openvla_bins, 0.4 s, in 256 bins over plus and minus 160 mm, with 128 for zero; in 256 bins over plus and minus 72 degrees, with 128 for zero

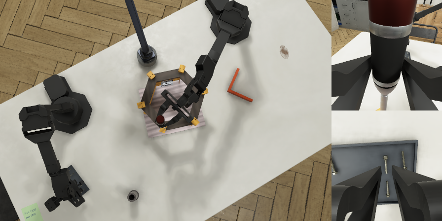R -408 358 1336, -1 18 98, 63 77 -13, 12. L -20 46 1077, -70 70 14, -69 -71 13, 30. Camera 1414, 0 -19 -98

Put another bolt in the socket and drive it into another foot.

127 128 131 128 128 128 44 128 128 128 128 128 128 98
